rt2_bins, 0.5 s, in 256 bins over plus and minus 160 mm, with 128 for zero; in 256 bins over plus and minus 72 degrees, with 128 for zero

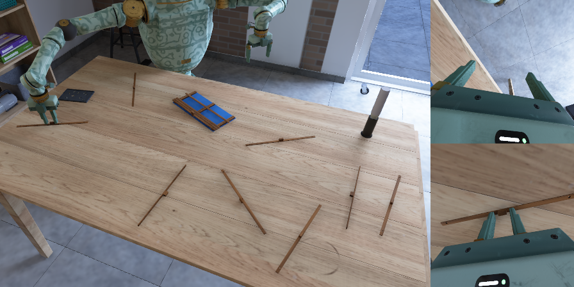R 330 -741 24, 0 0 -100, 39 92 0, 31. L 439 279 133, 0 0 -100, 0 100 0, 110. Base. Camera 1677 -642 948, -64 35 -68, 47 88 1

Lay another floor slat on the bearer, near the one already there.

0 128 129 122 128 128 128 182 128 128 128 128 128 128 0 128 128 128
